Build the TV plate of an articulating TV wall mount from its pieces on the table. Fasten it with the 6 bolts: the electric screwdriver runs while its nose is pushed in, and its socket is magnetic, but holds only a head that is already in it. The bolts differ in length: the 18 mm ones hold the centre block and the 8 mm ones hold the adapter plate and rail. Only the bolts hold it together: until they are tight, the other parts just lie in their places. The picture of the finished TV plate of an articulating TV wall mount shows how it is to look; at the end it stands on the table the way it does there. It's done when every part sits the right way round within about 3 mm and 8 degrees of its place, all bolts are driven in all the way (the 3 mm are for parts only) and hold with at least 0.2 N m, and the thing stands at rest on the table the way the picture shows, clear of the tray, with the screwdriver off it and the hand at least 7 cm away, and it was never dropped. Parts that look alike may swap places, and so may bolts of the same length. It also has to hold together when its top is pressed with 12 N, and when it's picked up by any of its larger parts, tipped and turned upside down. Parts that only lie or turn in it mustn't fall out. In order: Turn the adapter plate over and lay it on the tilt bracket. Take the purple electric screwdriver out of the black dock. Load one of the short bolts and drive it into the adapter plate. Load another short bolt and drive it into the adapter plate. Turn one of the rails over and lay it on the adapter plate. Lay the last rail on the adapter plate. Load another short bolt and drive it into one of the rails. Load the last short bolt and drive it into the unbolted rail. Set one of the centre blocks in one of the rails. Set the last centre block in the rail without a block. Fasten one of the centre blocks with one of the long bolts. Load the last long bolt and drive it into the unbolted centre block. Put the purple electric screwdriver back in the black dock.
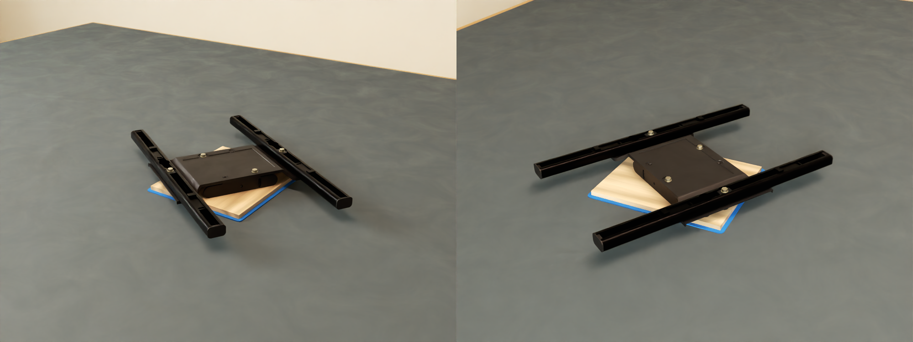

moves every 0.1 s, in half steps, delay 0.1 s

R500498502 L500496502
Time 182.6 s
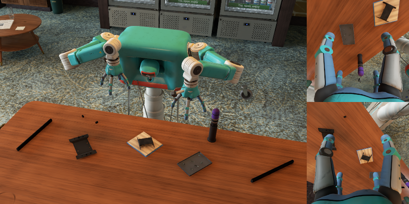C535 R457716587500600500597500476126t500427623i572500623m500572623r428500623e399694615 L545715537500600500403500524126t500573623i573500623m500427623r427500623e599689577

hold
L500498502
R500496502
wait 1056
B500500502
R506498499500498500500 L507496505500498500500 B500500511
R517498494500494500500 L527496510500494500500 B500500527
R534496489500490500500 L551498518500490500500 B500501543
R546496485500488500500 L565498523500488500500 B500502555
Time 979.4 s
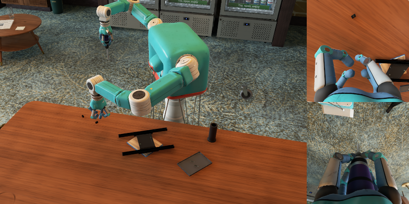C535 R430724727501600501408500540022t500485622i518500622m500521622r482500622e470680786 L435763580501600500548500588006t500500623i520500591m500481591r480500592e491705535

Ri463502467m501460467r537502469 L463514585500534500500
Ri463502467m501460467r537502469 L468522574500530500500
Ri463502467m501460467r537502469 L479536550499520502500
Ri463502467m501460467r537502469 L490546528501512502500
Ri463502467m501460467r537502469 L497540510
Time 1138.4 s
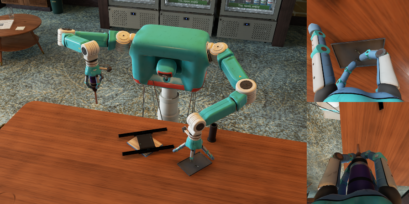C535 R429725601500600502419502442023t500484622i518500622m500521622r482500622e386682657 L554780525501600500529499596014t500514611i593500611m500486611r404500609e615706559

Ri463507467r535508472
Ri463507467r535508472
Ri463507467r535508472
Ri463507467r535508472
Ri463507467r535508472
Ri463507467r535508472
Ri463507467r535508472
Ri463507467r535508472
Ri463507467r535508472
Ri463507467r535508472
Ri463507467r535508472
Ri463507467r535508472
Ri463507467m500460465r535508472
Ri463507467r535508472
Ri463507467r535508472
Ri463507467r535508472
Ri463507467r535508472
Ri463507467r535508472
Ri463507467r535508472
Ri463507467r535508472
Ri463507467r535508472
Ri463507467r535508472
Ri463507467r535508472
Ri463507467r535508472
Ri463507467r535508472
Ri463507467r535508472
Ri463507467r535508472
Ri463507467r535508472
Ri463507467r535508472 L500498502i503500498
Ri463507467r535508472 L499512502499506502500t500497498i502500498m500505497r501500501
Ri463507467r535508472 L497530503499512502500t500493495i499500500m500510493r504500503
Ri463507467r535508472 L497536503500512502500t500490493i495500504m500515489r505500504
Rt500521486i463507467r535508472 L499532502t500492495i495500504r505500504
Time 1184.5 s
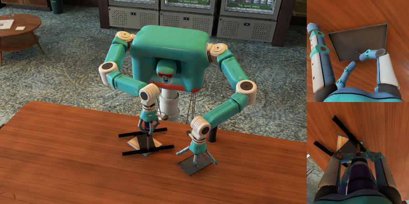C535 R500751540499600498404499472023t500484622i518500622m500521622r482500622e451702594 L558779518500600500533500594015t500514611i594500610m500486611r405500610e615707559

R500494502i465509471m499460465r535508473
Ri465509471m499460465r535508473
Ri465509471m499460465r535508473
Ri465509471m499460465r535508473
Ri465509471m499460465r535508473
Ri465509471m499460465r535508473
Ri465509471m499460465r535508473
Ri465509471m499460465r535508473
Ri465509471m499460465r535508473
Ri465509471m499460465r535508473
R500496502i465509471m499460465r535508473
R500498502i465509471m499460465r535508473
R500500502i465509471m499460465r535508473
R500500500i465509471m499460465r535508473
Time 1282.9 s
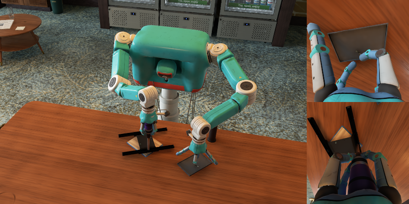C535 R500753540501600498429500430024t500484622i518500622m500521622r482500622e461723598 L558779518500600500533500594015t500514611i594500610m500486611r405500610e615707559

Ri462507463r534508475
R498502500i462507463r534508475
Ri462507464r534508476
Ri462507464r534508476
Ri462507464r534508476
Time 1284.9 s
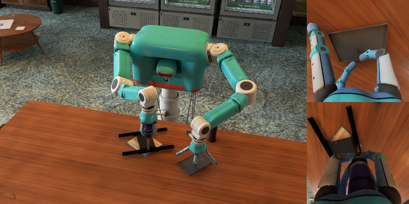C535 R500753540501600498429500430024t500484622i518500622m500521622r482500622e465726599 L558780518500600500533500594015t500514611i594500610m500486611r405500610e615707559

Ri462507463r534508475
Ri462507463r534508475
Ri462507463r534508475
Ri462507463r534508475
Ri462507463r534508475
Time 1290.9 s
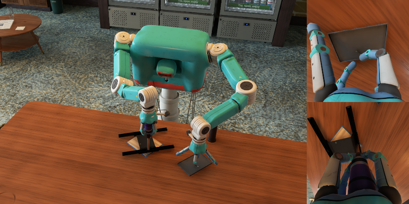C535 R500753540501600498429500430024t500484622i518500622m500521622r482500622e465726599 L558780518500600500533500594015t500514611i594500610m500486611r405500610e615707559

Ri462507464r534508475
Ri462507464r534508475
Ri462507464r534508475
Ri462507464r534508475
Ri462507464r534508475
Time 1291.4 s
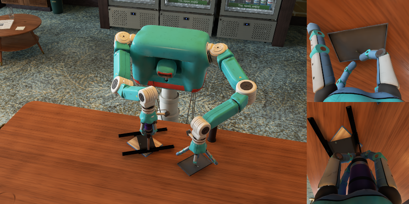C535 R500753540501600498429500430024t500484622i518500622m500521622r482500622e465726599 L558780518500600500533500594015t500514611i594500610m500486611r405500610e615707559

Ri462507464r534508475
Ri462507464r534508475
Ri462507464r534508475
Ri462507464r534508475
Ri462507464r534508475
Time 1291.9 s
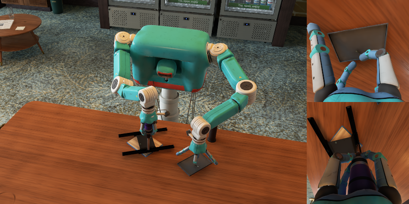C535 R500753540501600498429500430024t500484622i518500622m500521622r482500622e465726599 L558780518500600500533500594015t500514611i594500610m500486611r405500610e615707559

Ri462507464r534508475
Ri462507464r534508475
Ri462507464r534508475
Ri462507464r534508475
Ri462507464r534508475
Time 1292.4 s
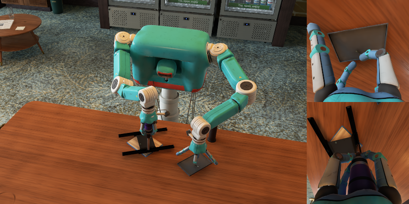C535 R500753540501600498429500430024t500484622i518500622m500521622r482500622e465726599 L558780518500600500533500594015t500514611i594500610m500486611r405500610e615707559

Ri462507464r534508475
Ri462507464r534508475
Ri462507464r534508475
Ri462507464r534508475
Ri462507464r534508475
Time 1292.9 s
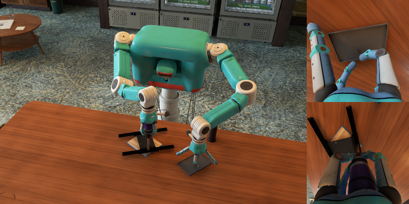C535 R500753540501600498429500430024t500484622i518500622m500521622r482500622e465726599 L558780518500600500533500594015t500514611i594500610m500486611r405500610e615707559

Ri462507464r535508475
Ri462507464r535508475
Ri462507464r535508475
Ri462507464r535508475
Ri462507464r535508475
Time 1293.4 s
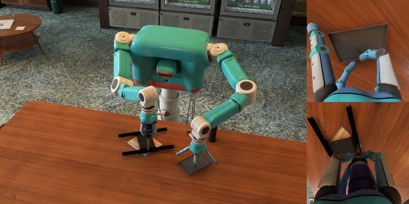C535 R500753540501600498429500430024t500484622i518500622m500521622r482500622e465726599 L558780518500600500533500594015t500514611i594500610m500486611r405500610e615707559

Ri462507464m499460465r535508475
Ri462507464m499460465r535508475
Ri463507464m499460465r535508475
Ri463507464r535508474
Ri463507464r535508474
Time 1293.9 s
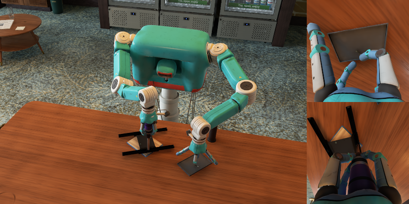C535 R500753540501600498429500430024t500484622i518500622m500521622r482500622e465726599 L558780518500600500533500594015t500514611i594500610m500486611r405500610e615707559

Ri463507464r535508474
Ri463507464r535508474
Ri463507464r535508474
Ri463507464m499460465r535508474
Ri463507464m499460465r535508474
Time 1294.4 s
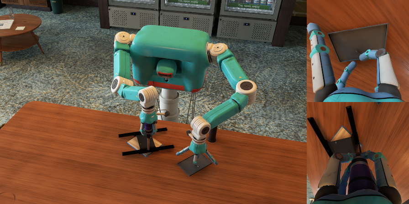C535 R500753540501600498429500430024t500484622i518500622m500521622r482500622e465726599 L558780518500600500533500594015t500514611i594500610m500486611r405500610e615707559

Ri463507464m499460465r535508474
Ri463507464m499460465r535508474
Ri463507464m499460465r535508474
Ri463507464m499460465r535508474
Ri463507464m499460465r535508474
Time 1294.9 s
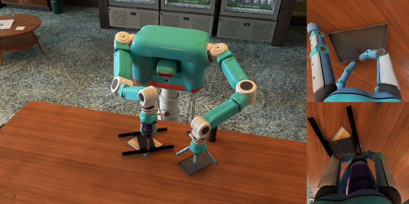C535 R500753540501600498429500430024t500484622i518500622m500521622r482500622e465726599 L558780518500600500533500594015t500514611i594500610m500486611r405500610e615707559

Ri463507464m499460465r535508474
Ri463507464m499460465r535508474
Ri463507464m499460465r535508474
Ri463507464m499460465r535508474
Ri463507464m499460465r535508474
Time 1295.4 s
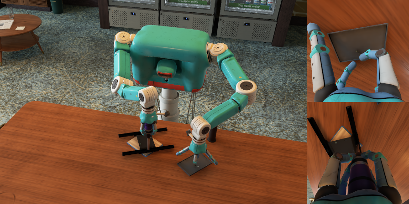C535 R500753540501600498429500430024t500484622i518500622m500521622r482500622e465726599 L558780518500600500533500594015t500514611i594500610m500486611r405500610e615707559

Ri463507464m499460465r535508474
Ri463507464m499460465r535508474
Ri463507464m499460465r535508474
Ri463507464m499460465r535508474
Ri463507464m499460465r535508474
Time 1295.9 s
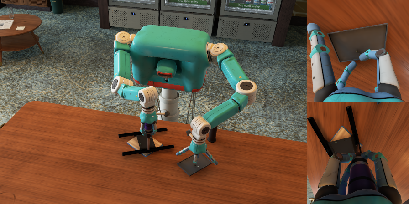C535 R500753540501600498429500430024t500484622i518500622m500521622r482500622e465726599 L558780518500600500533500594015t500514611i594500610m500486611r405500610e615707559

Ri463507464m499460465r535508474
Ri463507464m499460465r535508474
Ri463507464m499460465r535508474
Ri463507464m499460465r535508474
Ri463507464m499460465r535508474
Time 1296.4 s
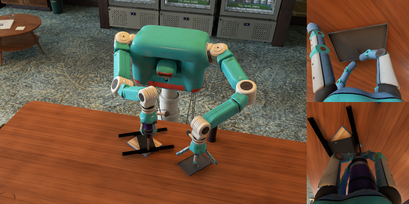C535 R500753540501600498429500430024t500484622i518500622m500521622r482500622e465726599 L558780518500600500533500594015t500514611i594500610m500486611r405500610e615707559

Ri463507464m499460465r535508474
R500500502i463507464m499460465r535508474
R500498502500498502500i463507464m499460465r535508474
R500496502500494502500i463507464m499460465r535508474
R499496502500494500500i463507464m499460465r535508474
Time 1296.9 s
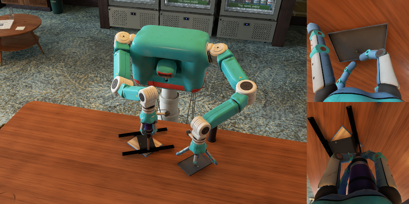C535 R500753540501600498430499429024t500484622i518500622m500521622r482500622e465725599 L558780518500600500533500594015t500514611i594500610m500486611r405500610e615707559

R499498502500496500500i463507464m499460465r535508474
R499498502500494500500i463507464m499460465r535508474
R500496502500494500500i463507464m499460465r535508474
R500496502500494500500i463507464m499460465r535508474
R500496502500494502500i463507464m499460465r535508474
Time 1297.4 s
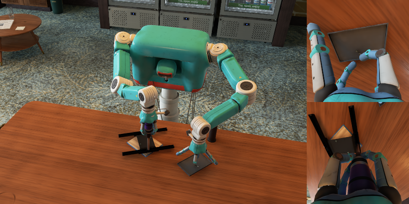C535 R500753540502600498434500425024t500484622i518500622m500521622r482500622e464725599 L558779518500600500533500594015t500514611i594500610m500486611r405500610e615707559

R500496502500494502500i463507464m499460465r535508474
R500496502500494500500i462507464m499460465r535508474
R499496502500496500500i463507464m499460465r535508474
R500496502500496500500i463507464m499460465r535508474
R500498502500494500500i463507464m499460465r535508474
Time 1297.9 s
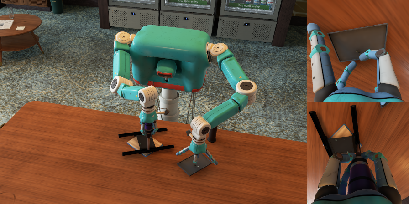C535 R500752540502600498437500422024t500484622i518500622m500521622r482500622e464725599 L558779518500600500533500594015t500514611i594500610m500486611r405500610e615707559

R500498502500494502500i463507464m499460465r535508474
R500496502500494502500i463507464m499460465r535508474
R500498502500494500500i463507464m499460465r535508474
R499498502500494500500i463507464m499460465r535508474
R499496502500494500500i463507464m499460465r535508474
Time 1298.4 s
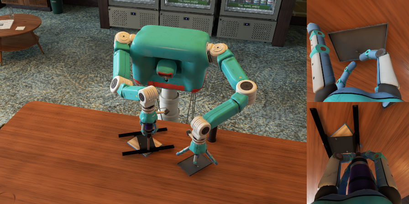C535 R500753540502600498442500419024t500484622i518500622m500521622r482500622e464725599 L558779518500600500533500594015t500514611i594500610m500486611r405500610e615707559

R500498502500494500500i463507464m499460465r535508474
R500498502500494500500i463507464m499460465r535508474
R500496502499494502500i463507464m499460465r535508474
Ri463507464m499460465r535508474
R500498500500496500500i463507464m499460465r535508474
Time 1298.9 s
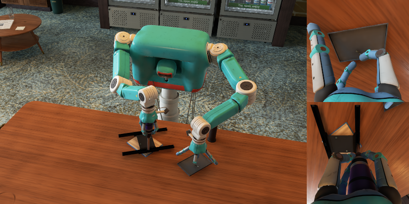C535 R500753540501600498446499416024t500484622i518500622m500521622r482500622e463725599 L558779518500600500533500594015t500514611i594500610m500486611r405500610e615707559

R498496500500494500500i463507464m499460465r535508474
R499496502500494500500i463507464m499460465r535508474
R500496502500494500500i463507464m499460465r535508474
R500498502500494500500i463507464m499460465r535508474
R500498502498494500500i463507464m499460465r535508474
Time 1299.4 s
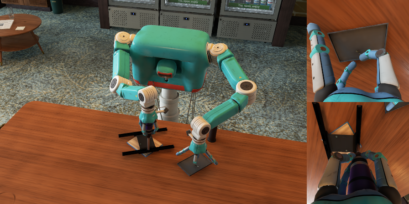C535 R500752540502600499451500413024t500484622i518500622m500521622r482500622e463725599 L558779518500600500533500594015t500514611i594500610m500486611r405500610e615707559

R500498502498494500500i463507464m499460465r535508474
R500496502500494500500i463507464m499460465r535508474
R500496500500494502500i463507464m499460465r535508474
Ri463507464m499460465r535508474
R500498502500496500500i463507464m499460465r535508474
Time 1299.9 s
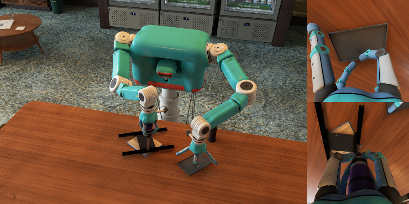C535 R500752540501600499455499410024t500484622i518500622m500521622r482500622e463724599 L558779518500600500533500594015t500514611i594500610m500486611r405500610e615707559

R499498502500494500500i463507464m499460465r535508474
R499498502500494500500i463507464m499460465r535508474
R500498502498494500500i463507464m499460465r535508474
R500496502498494500500i463507464m499460465r535508474
R500496502500494500500i463507464m499460465r535508474
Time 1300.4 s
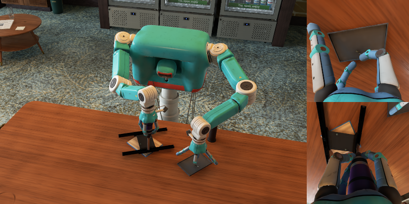C535 R500753541502600498460499408024t500484622i518500622m500521622r482500622e462724599 L558779518500600500533500594015t500514611i594500610m500486611r405500610e615707559

R500498502500494502500i463507464m499460465r535508474
R500498502500494502500i463507464m499460465r535508474
R500496502500494500500i463507464m499460465r535508474
R499496502500494500500i463507464m499460465r535508474
R500498502500494500500i463507464m499460465r535508474
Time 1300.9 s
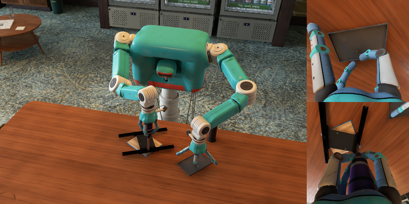C535 R500752540502600499465499406024t500484622i518500622m500521622r482500622e462724599 L558779518500600500533500594015t500514611i594500610m500486611r405500610e615707559

Ri463507464m499460465r535508474
R500496502500496500500i463507464m499460465r535508474
R500496502500494500500i463507464m499460465r535508474
R500498502500494500500i463507464m499460465r535508474
R500496502498494500500i463507464m499460465r535508474
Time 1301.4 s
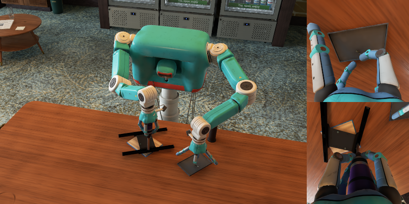C535 R500752541502600499470500405024t500484622i518500622m500521622r482500622e462724599 L558779518500600500533500594015t500514611i594500610m500486611r405500610e615707559

R500496502500494500500i463507464m499460465r535508474
R500496502500494500500i463507464m499460465r535508474
R500496502500494500500i463507464m499460465r535508474
R500498502500494500500i463507464m499460465r535508474
R500496502500494500500i463507464m499460465r535508474
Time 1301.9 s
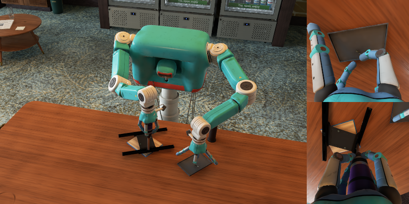C535 R500752541502600499475499403024t500484622i518500622m500521622r482500622e462724599 L558779518500600500533500594015t500514611i594500610m500486611r405500610e615707559

R500496502500494500500i463507464m499460465r535508474
R500498502500494500500i463507464m499460465r535508474
R500498502500494500500i463507464m499460465r535508474
R500496502500496500500i463507464m499460465r535508474
R500496502500494500500i463507464m499460465r535508474
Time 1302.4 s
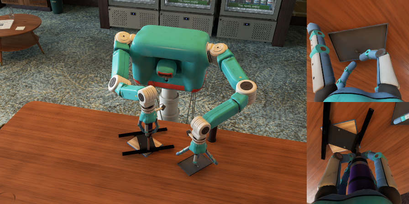C535 R500752541502600499480499402024t500484622i518500622m500521622r482500622e461723599 L558779518500600500533500594015t500514611i594500610m500486611r405500610e615707559

R500498502500494500500i463507464m499460465r535508474
R500498502500496500500i463507464m499460465r535508474
Ri463507464m499460465r535508474
Ri463507464m499460465r535508474
Rt500521487i463507465m499460465r535508474
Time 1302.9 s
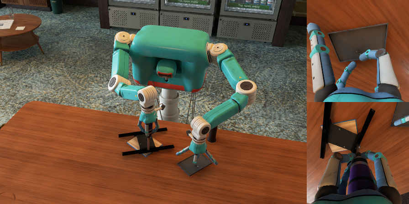C535 R500753541502600499483499401024t500484622i518500622m500521622r482500622e461723598 L558779518500600500533500594015t500514611i594500610m500486611r405500610e615707559

Ri463507465m499460465r535508474
Ri463507465m499460465r535508474e525520508
Ri463507464m499460465r535508474
Ri463507464m499460465r535508474
Ri463507465m499460465r535508474
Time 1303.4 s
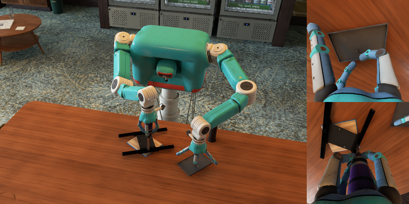C535 R500752541502600499483500401024t500484622i518500622m500521622r482500622e464726599 L558780518500600500533500594015t500514611i594500610m500486611r405500610e615707559

Ri463507465m499460465r535508474
Ri463507465m499460465r535508474
Ri463507465m499460465r535508474
Ri463507465m499460465r535508474
Ri463507465m499460465r535508474
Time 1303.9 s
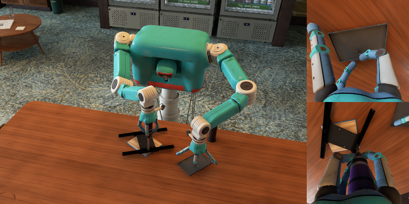C535 R500753541502600499483499401024t500484622i518500622m500521622r482500622e465726599 L558779518500600500533500594015t500514611i594500610m500486611r405500610e615707559

Ri463507465m499460465r535508474
Ri463507465m499460465r535508474
Ri463507465m499460465r535508474
Ri463507465m499460465r535508474
Ri463507465m499460465r535508474
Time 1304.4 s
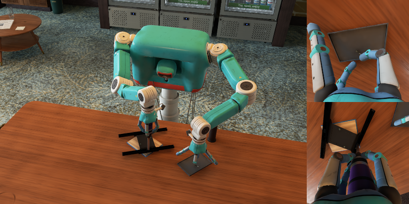C535 R500753541502600499483499401024t500484622i518500622m500521622r482500622e464726599 L558779518500600500533500594015t500514611i594500610m500486611r405500610e615707559

Ri463507465m499460465r535508474
Ri463507465m499460465r535508474
Ri463507465m499460465r535508474
Ri463507465m499460465r535508474
Ri463507465m499460465r535508474
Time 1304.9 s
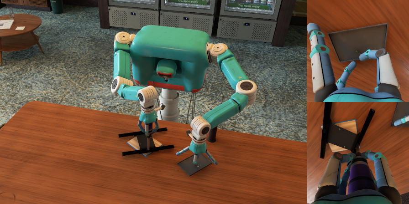C535 R500753541502600499483499401024t500484622i518500622m500521622r482500622e464726599 L558779518500600500533500594015t500514611i594500610m500486611r405500610e615707559

Ri463507465m499460465r535508474
Ri463507465m499460465r535508474
Ri463507465m499460465r535508474
Ri463507465m499460465r535508474
Ri463507465m499460465r535508474
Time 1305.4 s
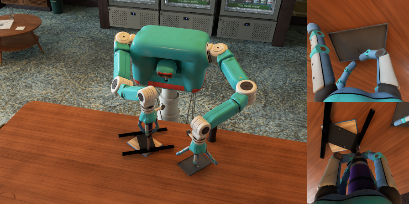C535 R500753541502600499483499401024t500484622i518500622m500521622r482500622e464726599 L558779518500600500533500594015t500514611i594500610m500486611r405500610e615707559

Ri463507465m499460465r535508474
Ri463507465m499460465r535508474
Ri463507465m499460465r535508474
Ri463507465m499460465r535508474
Ri463507465m499460465r535508474
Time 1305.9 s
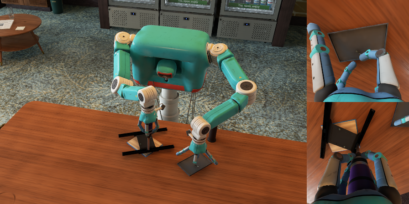C535 R500753541502600499483499401024t500484622i518500622m500521622r482500622e464726599 L558779518500600500533500594015t500514611i594500610m500486611r405500610e615707559

Ri463507465m499460465r535508474
Ri463507465m499460465r535508474
Ri463507465m499460465r535508474
Ri463507465m499460465r535508474
Ri463507465m499460465r535508474
